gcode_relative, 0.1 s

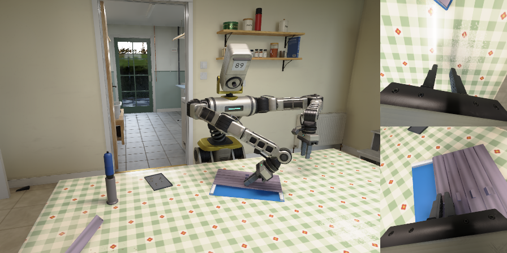R 451 -86 32, -36 -61 -71, -86 51 0, 7. L 401 270 111, 0 0 -100, -98 18 0, 31. Base. Camera 1320 -600 554, -93 26 -25, 27 96 0

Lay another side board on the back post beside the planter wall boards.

T1 G91 G1 X-1.0 Y-0.4 Z-0.6 A0.0 B0.0 C0.0 S0.0
